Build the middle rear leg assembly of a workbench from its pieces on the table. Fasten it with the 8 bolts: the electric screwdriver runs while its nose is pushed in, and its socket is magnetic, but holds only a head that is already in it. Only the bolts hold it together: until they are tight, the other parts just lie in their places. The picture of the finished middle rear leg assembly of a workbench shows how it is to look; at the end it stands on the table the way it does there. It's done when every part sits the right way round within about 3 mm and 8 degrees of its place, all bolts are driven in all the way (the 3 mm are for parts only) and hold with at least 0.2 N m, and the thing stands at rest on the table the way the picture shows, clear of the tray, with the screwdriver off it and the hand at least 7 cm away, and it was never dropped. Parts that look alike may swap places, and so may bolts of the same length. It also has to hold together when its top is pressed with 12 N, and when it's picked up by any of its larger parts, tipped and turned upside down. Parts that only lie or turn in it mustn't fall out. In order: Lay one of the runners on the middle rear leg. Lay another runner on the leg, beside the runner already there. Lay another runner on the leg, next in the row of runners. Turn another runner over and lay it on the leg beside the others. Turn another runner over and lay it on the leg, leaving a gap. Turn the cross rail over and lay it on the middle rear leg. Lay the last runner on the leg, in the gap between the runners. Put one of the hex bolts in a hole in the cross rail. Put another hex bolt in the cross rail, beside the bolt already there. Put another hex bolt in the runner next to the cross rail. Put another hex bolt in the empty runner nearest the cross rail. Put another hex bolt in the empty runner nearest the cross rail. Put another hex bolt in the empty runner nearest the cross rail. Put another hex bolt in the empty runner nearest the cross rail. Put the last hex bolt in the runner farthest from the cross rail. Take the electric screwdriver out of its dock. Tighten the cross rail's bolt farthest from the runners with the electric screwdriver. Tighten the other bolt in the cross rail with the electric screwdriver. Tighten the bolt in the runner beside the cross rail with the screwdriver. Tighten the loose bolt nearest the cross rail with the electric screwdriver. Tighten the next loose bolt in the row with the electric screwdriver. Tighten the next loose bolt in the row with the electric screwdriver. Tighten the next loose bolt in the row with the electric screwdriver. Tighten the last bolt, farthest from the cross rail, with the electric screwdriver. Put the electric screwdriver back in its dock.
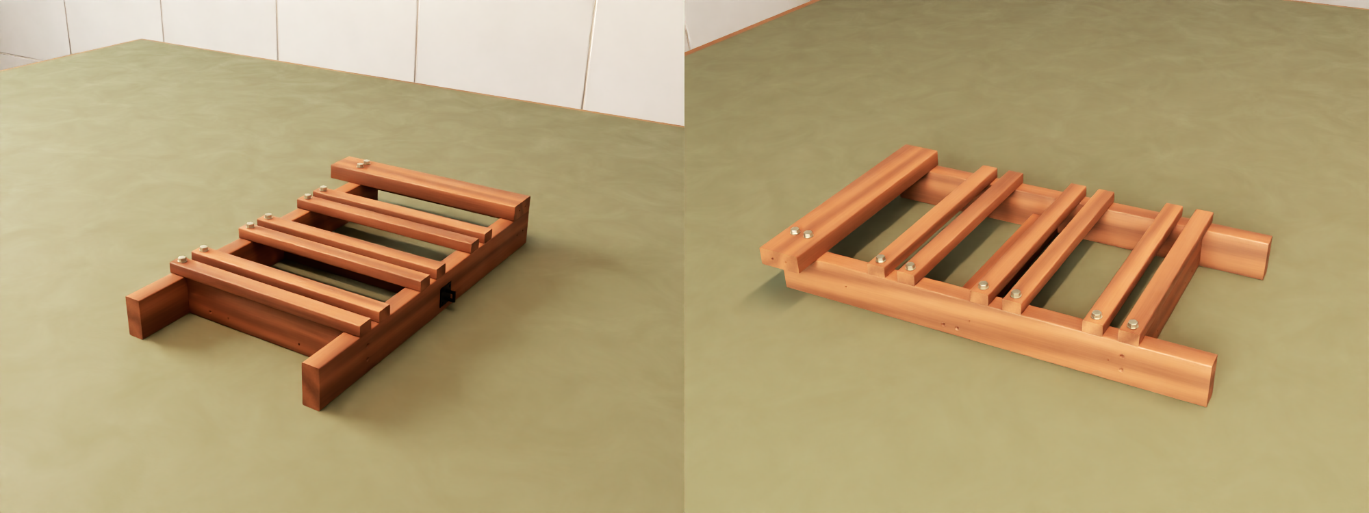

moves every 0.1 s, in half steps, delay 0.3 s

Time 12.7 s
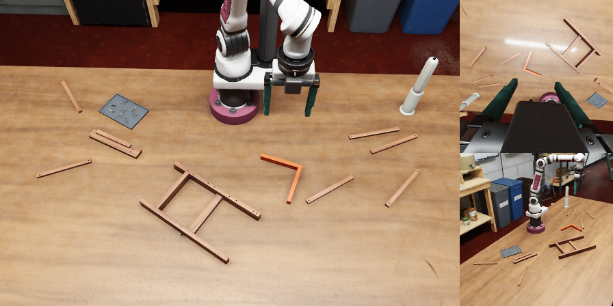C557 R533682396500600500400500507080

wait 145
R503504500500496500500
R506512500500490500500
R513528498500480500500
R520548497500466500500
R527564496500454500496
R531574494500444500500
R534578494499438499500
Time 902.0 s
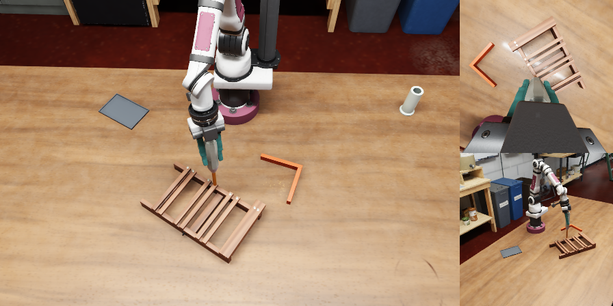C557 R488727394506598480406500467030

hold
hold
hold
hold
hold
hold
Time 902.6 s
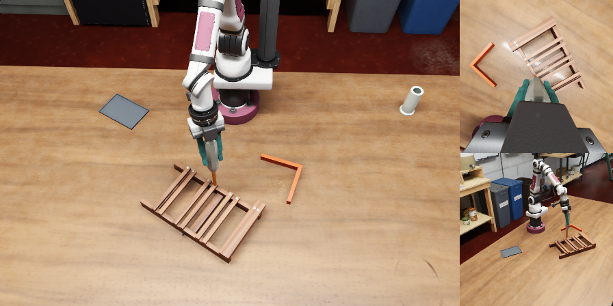C557 R488727394506598480406500467030

hold
hold
hold
hold
hold
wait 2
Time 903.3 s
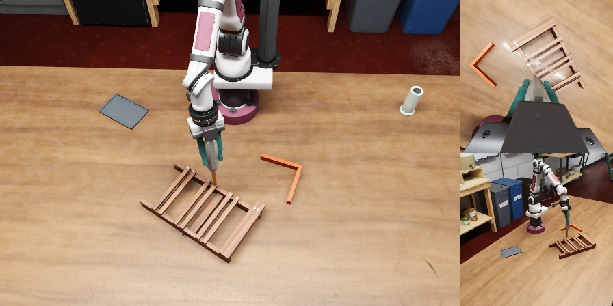C557 R488727394506598480406500467030

hold
hold
hold
hold
hold
hold
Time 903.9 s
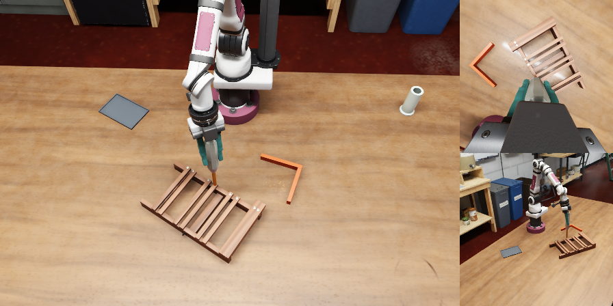C557 R488727394506598480406500467030

hold
hold
hold
hold
hold
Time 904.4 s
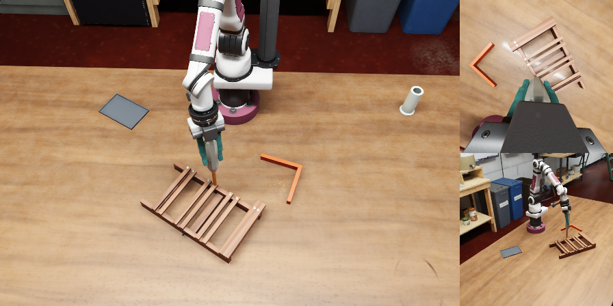C557 R488727394506598480406500467030

hold
hold
hold
hold
hold
hold
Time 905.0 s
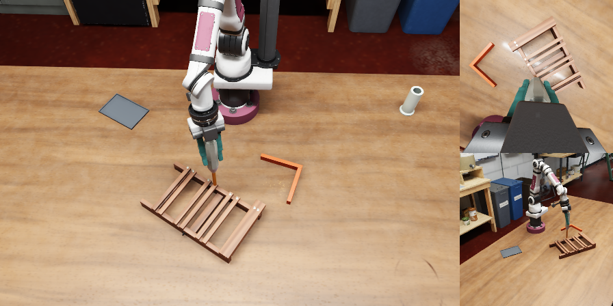C557 R488727394506598480406500467030

hold
hold
hold
hold
hold
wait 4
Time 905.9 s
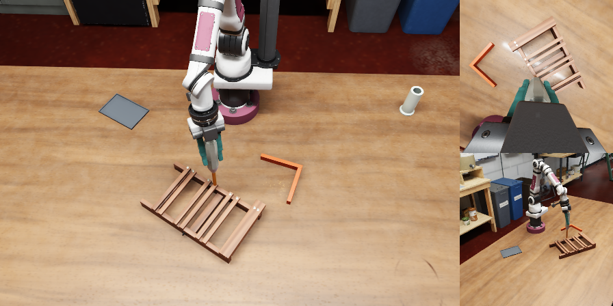C557 R488727394506598480406500467030

hold
hold
hold
hold
hold
hold
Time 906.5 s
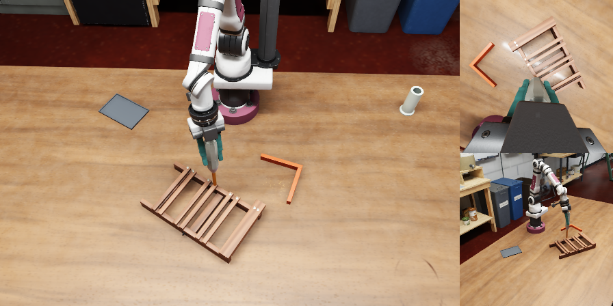C557 R488727394506598480406500467030

hold
hold
hold
hold
hold
